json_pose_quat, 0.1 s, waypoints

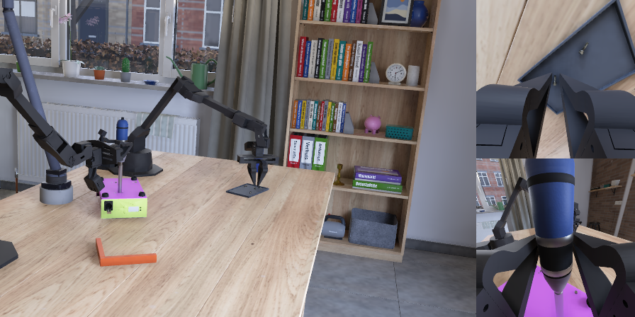R 241 -24 972, 38 92 7, 92 -39 0, 34. L 564 406 790, 0 0 -100, -87 -49 0, 9. Camera 897 -1465 1298, -21 95 -22, 97 23 7
{"right": {"position": [0.241, -0.024, 0.972], "rotation": [0.405, -0.568, -0.379, -0.608], "gripper": 0.034}, "left": {"position": [0.564, 0.406, 0.790], "rotation": [0.000, -0.864, 0.504, 0.000], "gripper": 0.009}}

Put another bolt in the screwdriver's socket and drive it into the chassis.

{"right": {"rotation": [0.405, -0.567, -0.378, -0.609], "gripper": 0.029}, "left": {"position": [0.565, 0.406, 0.790], "rotation": [-0.003, -0.865, 0.502, 0.000], "gripper": 0.010}}
